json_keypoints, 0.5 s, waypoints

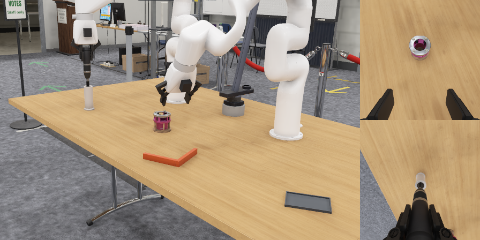R 485 -449 249, 2 3 -100, -96 27 -1, 31. L 440 116 154, -14 -45 -88, -96 29 0, 84. Camera 1348 1200 510, -62 -73 -29, -76 65 2
{"right": {"points": [483.0, -452.6, 368.5, 509.8, -455.6, 248.7, 460.2, -441.8, 248.4]}, "left": {"points": [456.6, 169.6, 260.5, 390.1, 130.9, 154.7, 490.1, 101.1, 154.2]}}

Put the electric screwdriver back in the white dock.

{"right": {"points": [481.7, -453.8, 339.2, 493.7, -452.6, 219.4, 474.4, -447.2, 219.2]}, "left": {"points": [456.6, 169.8, 260.6, 390.3, 131.0, 154.7, 489.8, 101.4, 154.3]}}
